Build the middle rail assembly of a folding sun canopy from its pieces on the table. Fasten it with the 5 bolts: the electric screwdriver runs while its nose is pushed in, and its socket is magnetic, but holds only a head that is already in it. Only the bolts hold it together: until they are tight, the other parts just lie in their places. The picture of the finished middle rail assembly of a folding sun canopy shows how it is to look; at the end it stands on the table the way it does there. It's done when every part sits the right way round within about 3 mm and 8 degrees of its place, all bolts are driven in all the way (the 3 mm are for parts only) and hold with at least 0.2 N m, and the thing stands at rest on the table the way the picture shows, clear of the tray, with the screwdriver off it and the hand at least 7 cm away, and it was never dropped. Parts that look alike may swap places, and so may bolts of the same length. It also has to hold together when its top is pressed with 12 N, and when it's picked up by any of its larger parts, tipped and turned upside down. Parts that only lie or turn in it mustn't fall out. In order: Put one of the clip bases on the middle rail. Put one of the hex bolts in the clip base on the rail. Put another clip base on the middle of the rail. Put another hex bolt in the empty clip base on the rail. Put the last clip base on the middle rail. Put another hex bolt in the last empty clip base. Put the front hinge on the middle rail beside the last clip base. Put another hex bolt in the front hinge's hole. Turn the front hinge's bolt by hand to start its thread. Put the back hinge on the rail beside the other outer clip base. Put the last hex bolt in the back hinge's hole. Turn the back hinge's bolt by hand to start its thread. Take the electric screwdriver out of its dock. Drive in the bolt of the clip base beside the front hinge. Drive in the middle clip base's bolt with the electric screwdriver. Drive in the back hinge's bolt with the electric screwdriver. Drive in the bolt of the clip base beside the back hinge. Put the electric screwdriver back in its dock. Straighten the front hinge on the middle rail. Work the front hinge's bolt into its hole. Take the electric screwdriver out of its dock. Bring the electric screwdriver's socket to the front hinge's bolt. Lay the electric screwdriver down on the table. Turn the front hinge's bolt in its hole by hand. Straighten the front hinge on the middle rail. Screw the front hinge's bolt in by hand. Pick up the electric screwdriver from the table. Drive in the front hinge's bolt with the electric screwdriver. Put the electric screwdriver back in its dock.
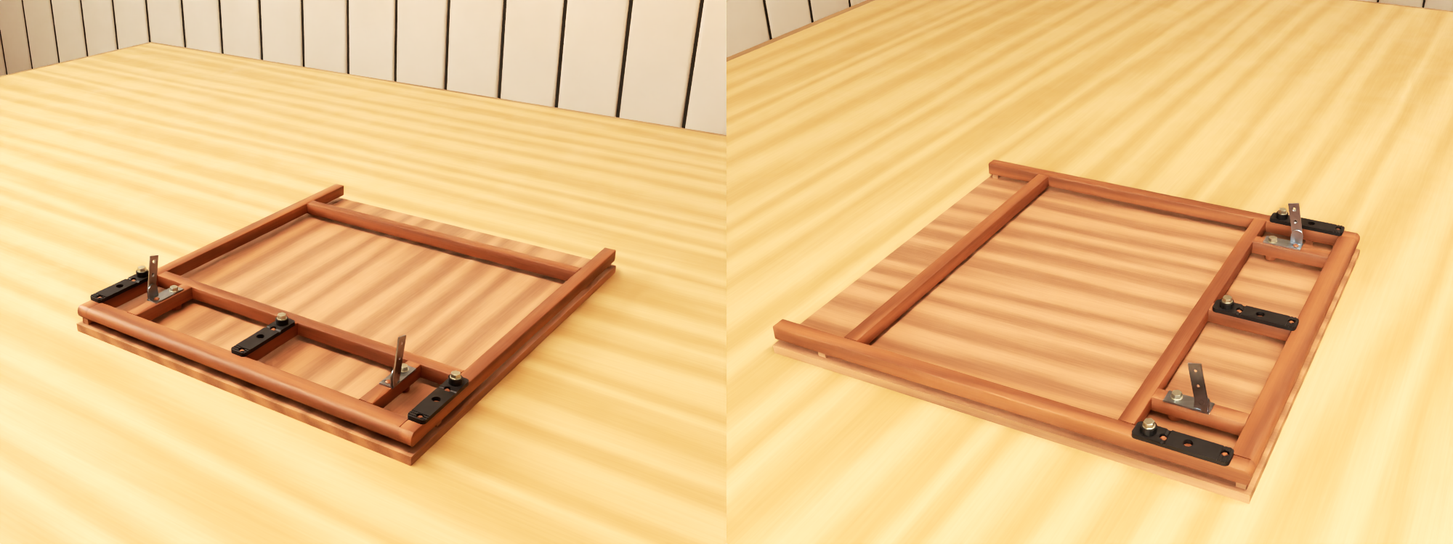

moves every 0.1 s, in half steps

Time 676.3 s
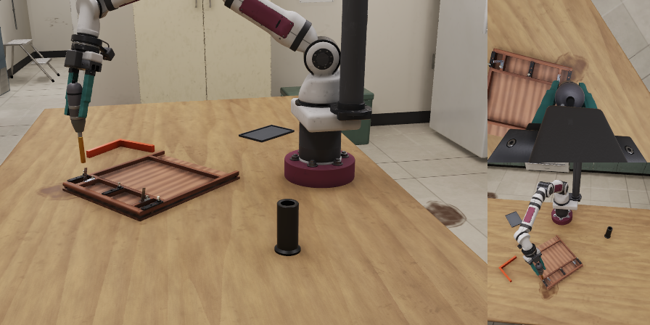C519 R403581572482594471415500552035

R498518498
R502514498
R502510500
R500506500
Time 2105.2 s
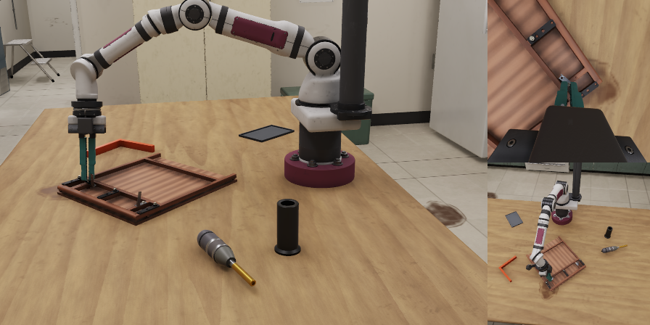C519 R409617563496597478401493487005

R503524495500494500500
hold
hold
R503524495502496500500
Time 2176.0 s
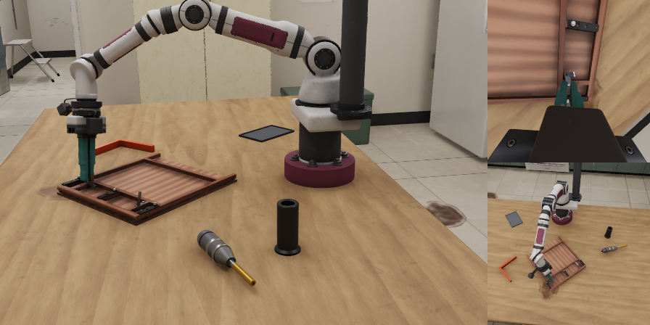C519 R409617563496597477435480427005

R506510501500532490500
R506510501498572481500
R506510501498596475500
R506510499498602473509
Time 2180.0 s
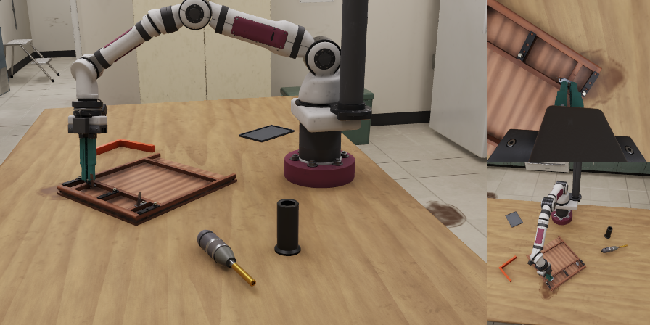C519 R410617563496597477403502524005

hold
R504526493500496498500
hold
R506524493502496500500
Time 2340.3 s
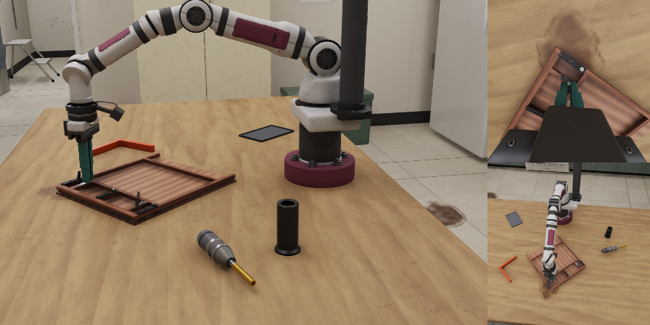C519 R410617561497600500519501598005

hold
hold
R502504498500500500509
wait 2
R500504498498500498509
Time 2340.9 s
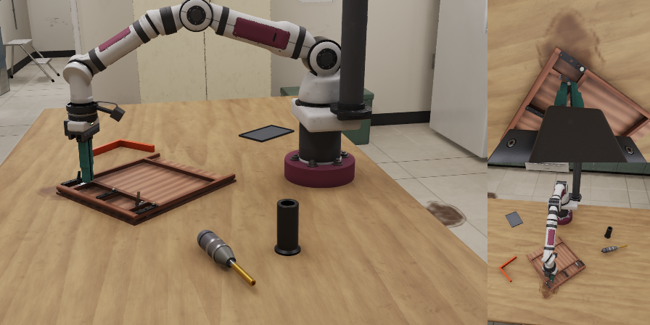C519 R410617561497600500519501598006

R500504498498500498515
R500504500500500500507
R500502500500498500497
hold
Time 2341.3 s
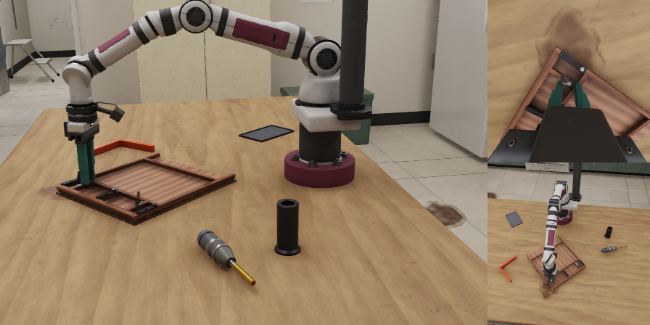C519 R410617561497600499519501598014

R500500500500500500500
R500498500
R500498502500486500497
R500498502502450500500
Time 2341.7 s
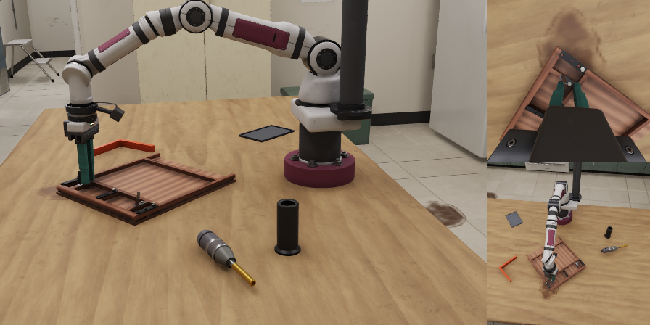C519 R410617561497600499515501599017

R499500504502418502500
R499500504502406502500
R499500504502404500500
R498498502504404501500
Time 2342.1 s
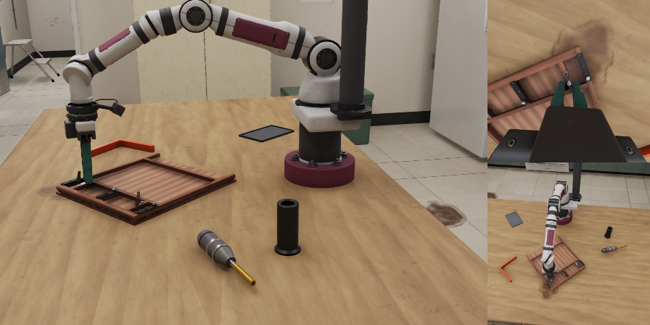C519 R410617562497600499454500589014

R500498502503416503500
R500500502502454502500
R500500502500486500500
hold
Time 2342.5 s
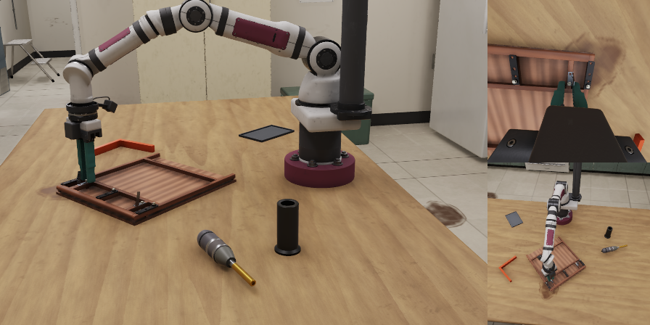C519 R409617562497600499424498565014

R500500500500500500500
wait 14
R500500500500500500497
R500500500500500500496
R500500500500500500509
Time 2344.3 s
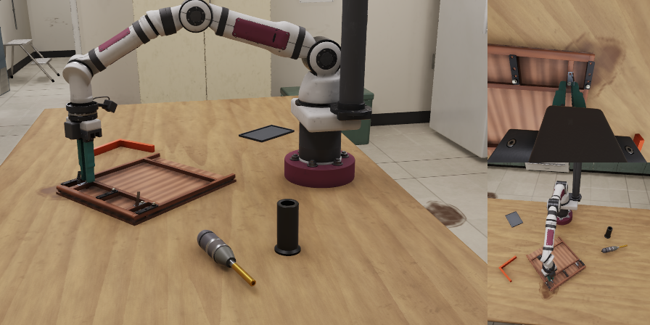C519 R409617562497600499424498565010

R500500500500500500497
hold
hold
hold
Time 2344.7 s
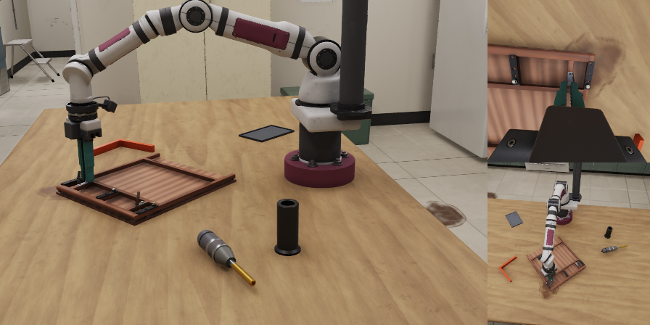C519 R409617562497600499424498565007

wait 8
R500502500
R500504500
R500506500500502500500
R500506498500516500500
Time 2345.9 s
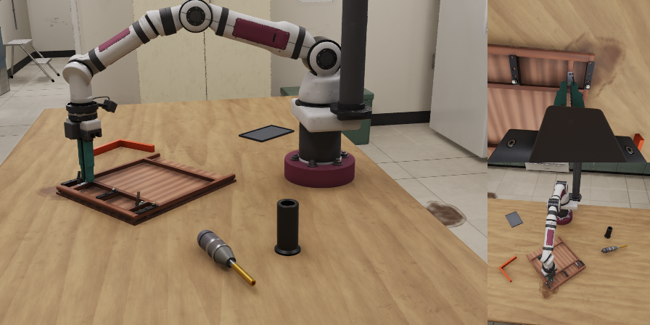C519 R409617562497600499425498566007

R500504498500534500500
R500504498498544500500
R500504498498548500500
R500502498498548498500
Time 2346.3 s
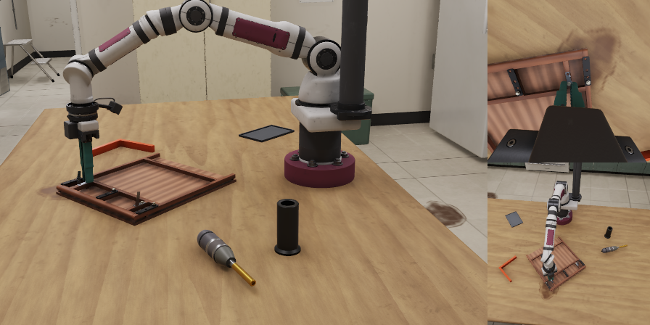C519 R410617562497600499446499584007

R500504498498550498500
R500504498498550500500
R501504496498548500500
R501504496498548500500
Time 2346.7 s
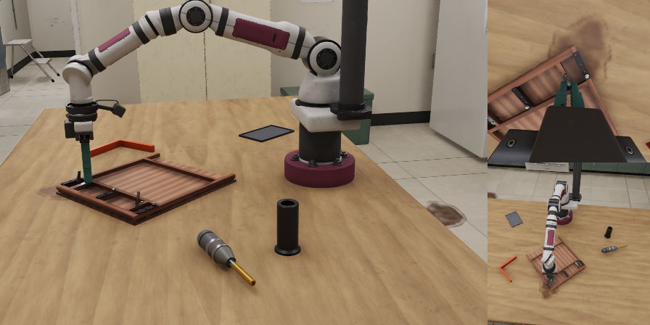C519 R410617562497600500478500597007

R500502498498548500500
R500504498498550500500
R501504496498548500500
R500504498498534500500
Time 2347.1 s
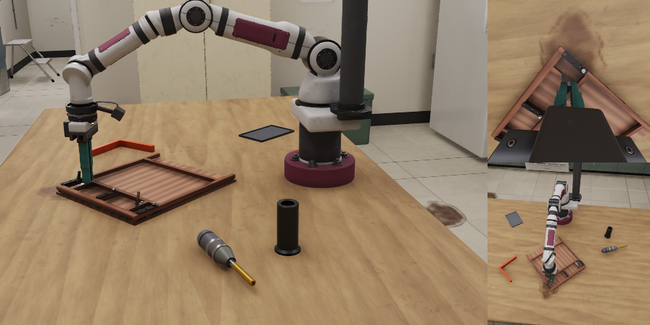C519 R410617561497600500512501599007

hold
hold
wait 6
R500504498500500500507
hold
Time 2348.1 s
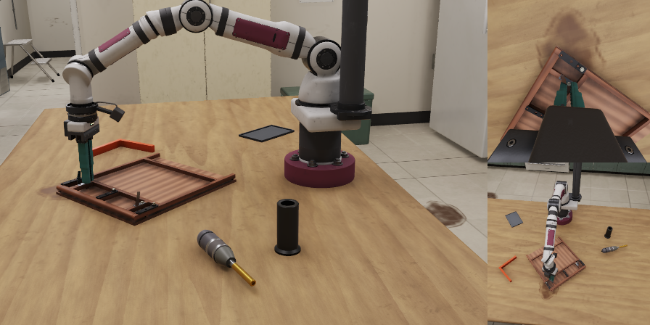C519 R410617561497600499519501598007

hold
hold
R500500500
hold
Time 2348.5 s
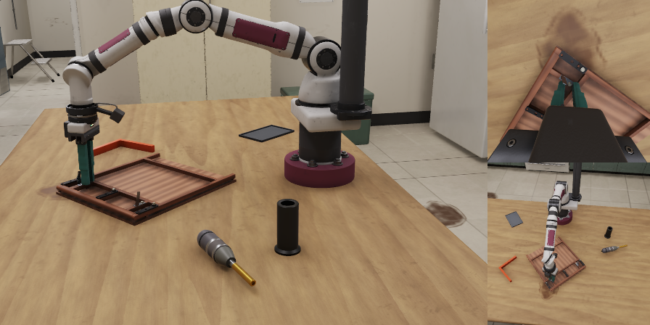C519 R410618561497600499519501598014

hold
R500498500
R500496502500490500500
R500496502502458500500
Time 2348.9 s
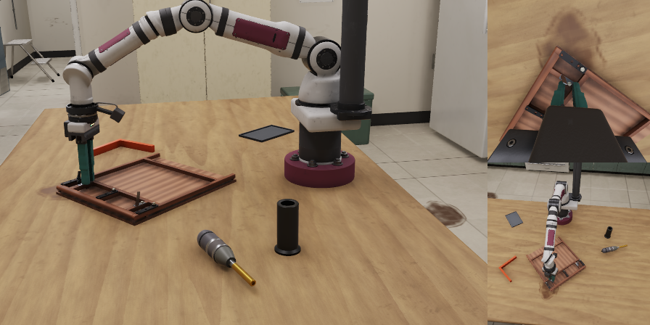C519 R410617561497600499516501599014

R499498504502424500500
R499500504502406500500
R499500504504404501500
R500500502503404503500
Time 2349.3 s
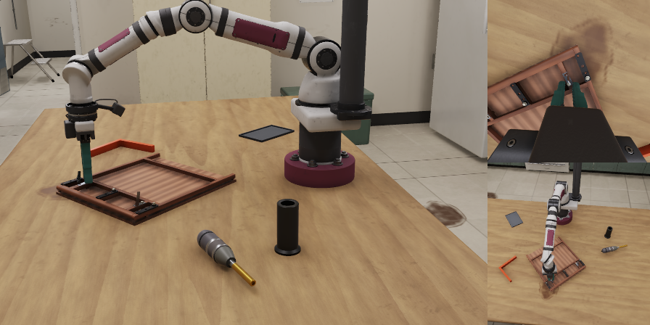C519 R410617562497600499457499590014

R498500502502412502500
R498500502502446500500
R500500500502480500500
hold
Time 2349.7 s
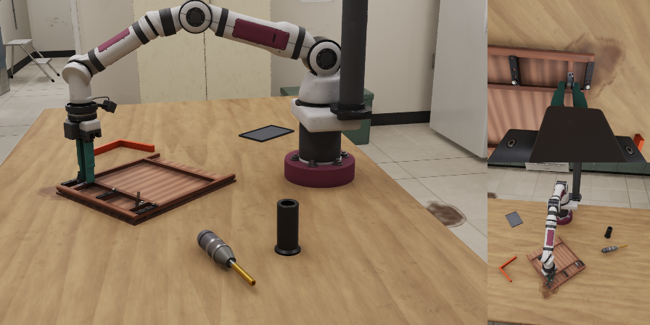C519 R409617562497600499424498565014

R500500500500500500500
hold
hold
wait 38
R500500502500500500497
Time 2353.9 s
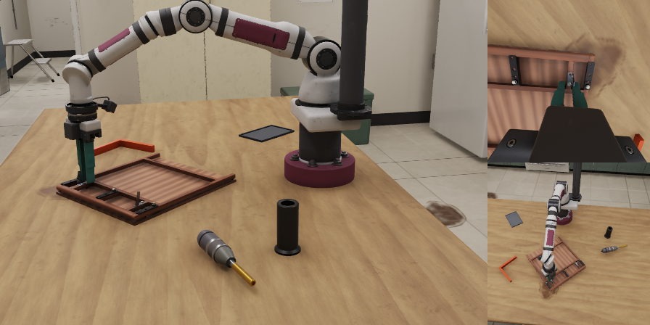C519 R409617562497600499424498565014

hold
hold
R500500500500500500497
R500500500500500500497
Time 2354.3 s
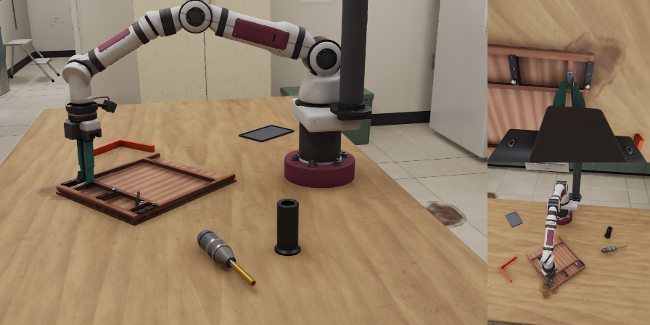C519 R409617563497600499424498565009

hold
R500500500500500500497
R500502500
hold
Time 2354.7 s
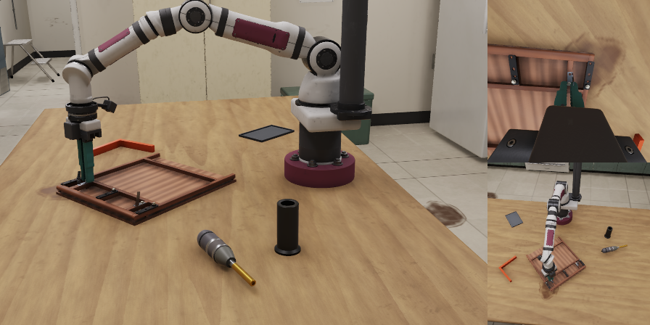C519 R409617563497600499424498565006

R500504500500500500506
hold
hold
hold
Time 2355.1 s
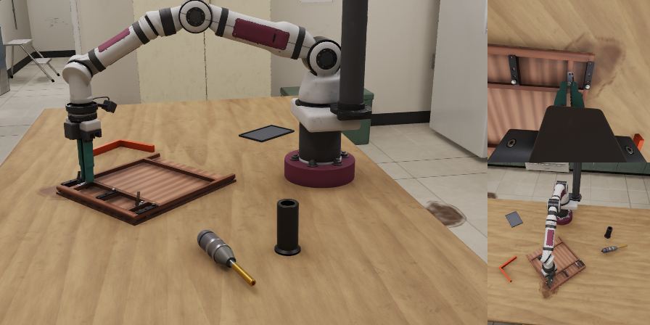C519 R409617562497600499424498565006

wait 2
R500504500500514500500
R500504498498532500500
R500504498498544500500
R500504498498548500500
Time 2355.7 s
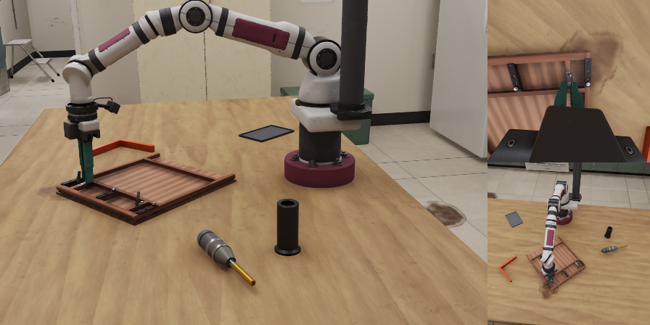C519 R409617562497600499438499578006

R500504498498550500500
R500504498498550500500
R500504498498550500500
R498504498498548500500
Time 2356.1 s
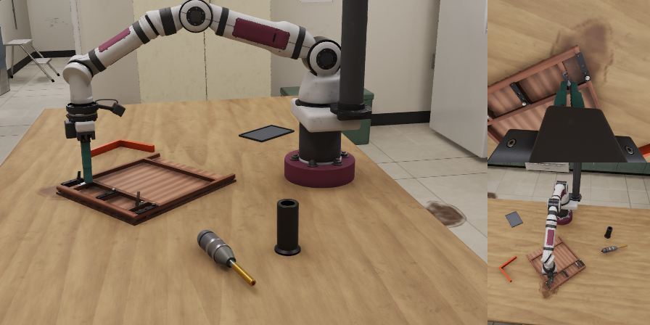C519 R410617562497600499469500595006

R498504498498548500500
R498502498498548500500
R498502498498550500500
R498504498498550500500
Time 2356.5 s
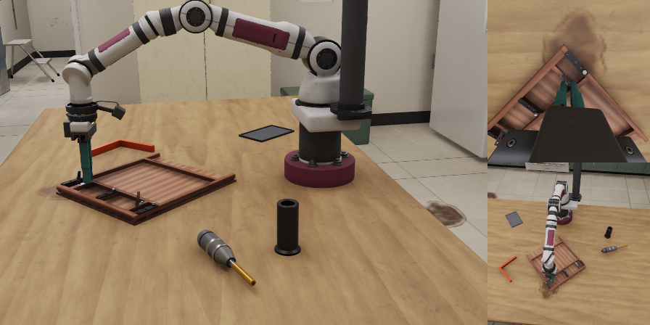C519 R410617561497600499503501600006

R498504498500536500500
hold
hold
hold
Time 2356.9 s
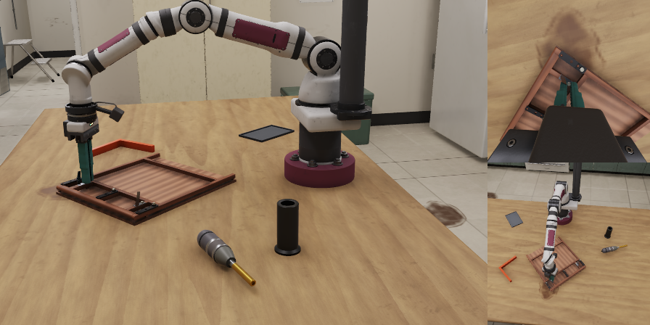C519 R410617561498600500519501598006

hold
R500504500500500502509
hold
hold
